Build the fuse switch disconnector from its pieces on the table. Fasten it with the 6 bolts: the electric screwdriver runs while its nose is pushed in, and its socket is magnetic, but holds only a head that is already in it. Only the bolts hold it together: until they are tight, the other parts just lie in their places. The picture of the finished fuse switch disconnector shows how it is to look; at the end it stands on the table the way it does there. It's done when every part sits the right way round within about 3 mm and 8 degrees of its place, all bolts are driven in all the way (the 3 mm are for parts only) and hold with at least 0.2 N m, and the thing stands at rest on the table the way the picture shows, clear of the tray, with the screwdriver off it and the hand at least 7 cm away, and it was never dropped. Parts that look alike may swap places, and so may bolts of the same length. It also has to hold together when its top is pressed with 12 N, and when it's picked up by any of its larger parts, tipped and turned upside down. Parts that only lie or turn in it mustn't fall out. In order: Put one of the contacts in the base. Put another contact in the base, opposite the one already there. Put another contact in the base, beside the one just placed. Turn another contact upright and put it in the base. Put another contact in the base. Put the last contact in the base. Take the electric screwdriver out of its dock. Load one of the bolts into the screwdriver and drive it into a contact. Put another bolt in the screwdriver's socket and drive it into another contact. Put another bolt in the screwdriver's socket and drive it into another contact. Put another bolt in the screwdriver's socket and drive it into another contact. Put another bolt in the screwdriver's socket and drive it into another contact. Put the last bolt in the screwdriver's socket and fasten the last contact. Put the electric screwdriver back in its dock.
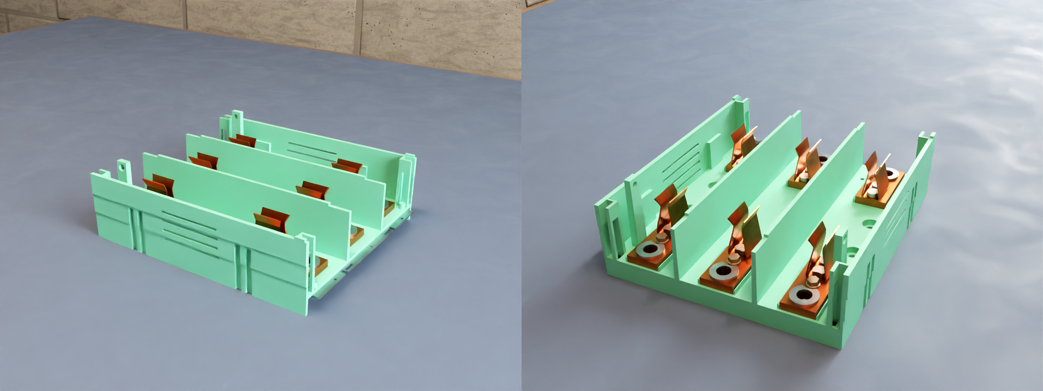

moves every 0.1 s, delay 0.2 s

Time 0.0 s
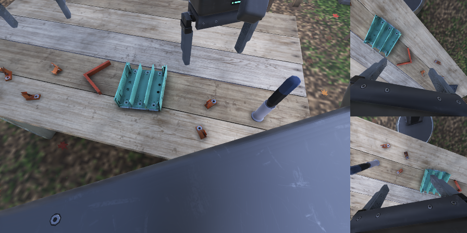C563 R523559318500600500404500471110e583491334 L423557344500600500404500471110e402488286 E483563

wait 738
E504499
E523497
E552493
E578489
E587488
E572490
hold
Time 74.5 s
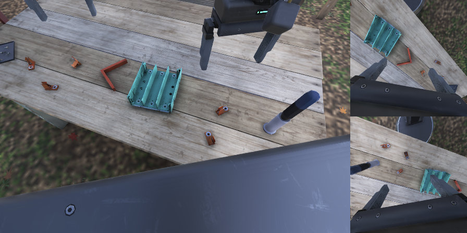C562 R536560313500600500401500487110e598491319 L441558355500600500401500487110e411488301 E493562

hold
hold
hold
hold
hold
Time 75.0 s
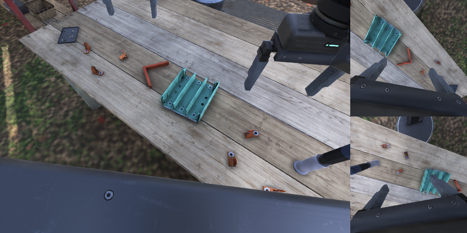C560 R554560302500600500401500512110e616492293 L473558366500600500401500512110e431489321 E507560

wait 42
R500497500 L500497500
R500490500e500490500 L500490500e500490500
R500481500e500481500 L500481500e500481500
R500474499e500473501 L500473499e499472501
R500470499e500469501 L500470499e499469501
R500466500e500465501 L500466500e499465501
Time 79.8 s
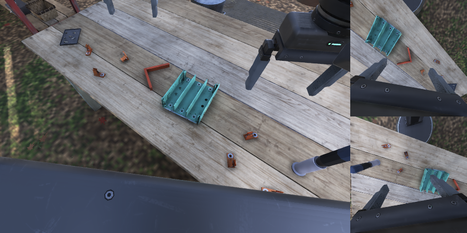C560 R555560302500600500401500512110e616493292 L473558366500600500401500512110e431490321 E507560

R500464500e500463502 L500464500e499463502
R500466500e501463504 L500465500e498463503
R500470499e501465505 L500470500e497465505
R500476500e502470506 L500477500e496471506
R500484500e502478507 L500485500e496478507
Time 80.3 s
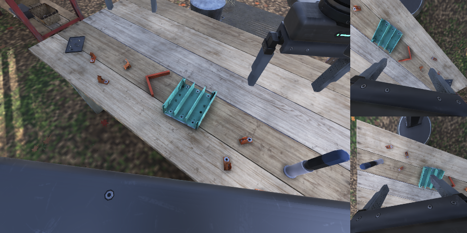C560 R555556302500600500401500512110e616491291 L473554366500600501401500512110e432488320 E507560

L500493501e496487507
hold
hold
hold
hold
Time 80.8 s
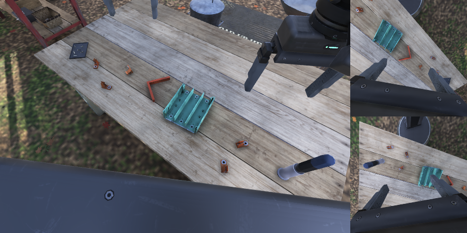C560 R555561302500600500401500512110e616492293 L473559366500600500401500512110e431489321 E507560

hold
B500500501
R499500501 L498500500 B500500505
R496500503500499500500 L493500499500499500500 B500500514
R492499505500497500500 L486499497500497500500 B500500524
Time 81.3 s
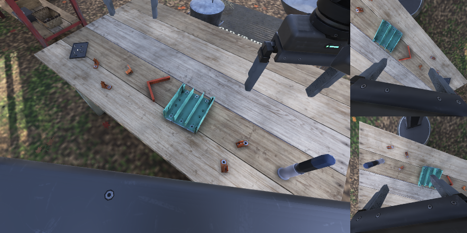C560 R555560302500600500401500512110e616492293 L473558366500600500401500512110e431489322 E507560

R487499507500496500500 L478499495500496500500 B500500534
R484499508500495500500 L474500494500495499500 B500500543
R483500508500495500500 L473500494500495499500 B500500552
R485500507500495499500 L476500494500495500500 B500500559
R487500506500496500500 L478499494500496500500 B500500566
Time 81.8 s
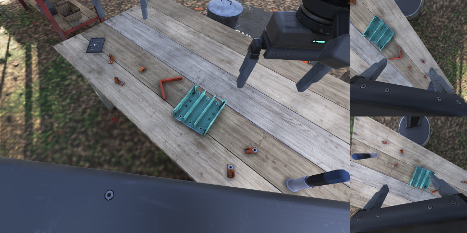C560 R550560305499600500400499506110e614492293 L466558364500600500400500506110e425489322 E507560

R489499505500496500500 L481499493500496500500 B500500572
R489499505501497500500 L482499494500496500500 B500500577
R490499504501497500500 L484500494 B500500581
R491500503500497500500 L486500495500498500500 B500500583
R494500502 L490499496500498500500 B500500586
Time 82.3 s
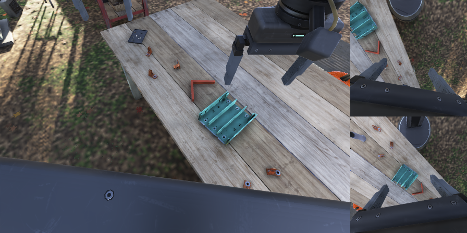C560 R544560308500600500400500500110e608491296 L456558362500600500400500499110e416489320 E507560

R496500501500498500500 L494499497 B500500587
L496499498500499500500 B500500585
L499500499 B500500584
R501499499500501500500 L502500500 B500500580
R504500498 L506500501500501501500 B500500577
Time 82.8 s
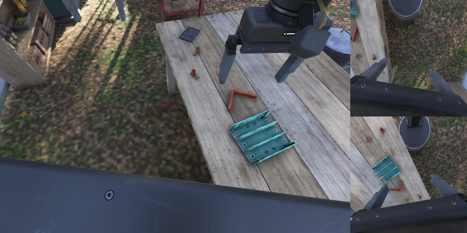C560 R542560309500600500400500496110e606491297 L452558360500600500400500497110e412489318 E507560

R506500498500502500500 L509499502500502501500 B500500572
R507500497500502500500 L511499503500502500500 B500500566
R509500496500503500500 L514499503500502500500 B500500559
R510500494500503500500 L516500504500503500500 B500500551
R512500494500504500500 L519500505500504500500 B500500542
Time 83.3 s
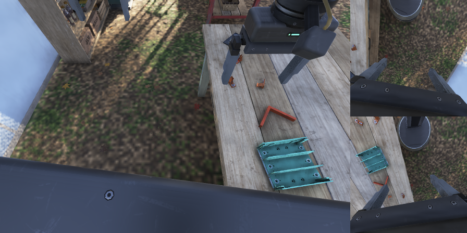C560 R544560308500600499400500499110e606491297 L455558362500600500400500499110e414489319 E507560

R513500493500504500500 L522500506500504500500 B500500533
R514499493500505500500 L524500506500505500500 B500500523
R515499492500505500500 L525499506500505500500 B500500514
R515500491500505500500 L525499506500505500500 B501500505
R514500491500504500500 L524499505500504500500 B507500500
